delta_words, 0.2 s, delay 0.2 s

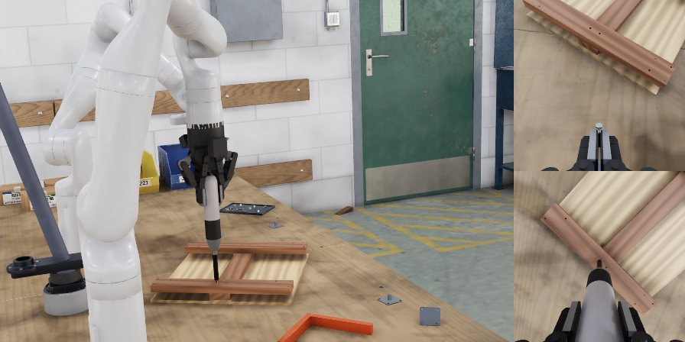R -115 351 1452, 0 100 0, 82 0 57, 32. L -134 468 1883, 16 80 -58, -92 -9 -39, 2. Camera 584, -1 21 98, 100 5 0

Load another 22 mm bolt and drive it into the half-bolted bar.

R down 4 near 1 tipaway 0 close 10 L right 2 down 11 near 42 tipnear 4 ccw 4 tipleft 3 close 2
